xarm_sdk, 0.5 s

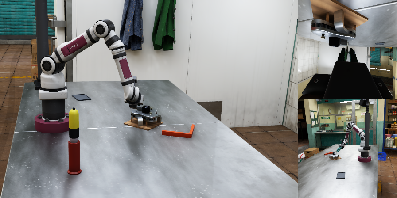R 378 -9 861, 29 84 -45, -94 34 3, 14. Camera -17 -1705 1391, 25 93 -28, 97 -25 4
arm.set_servo_cartesian([377.8, -8.9, 861.3, 175.6, 63.1, -113.8])
arm.set_gripper_position(144)

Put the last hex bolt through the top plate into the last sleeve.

arm.set_servo_cartesian([378.9, -7.1, 854.8, 175.4, 62.8, -114.1])
arm.set_gripper_position(5)
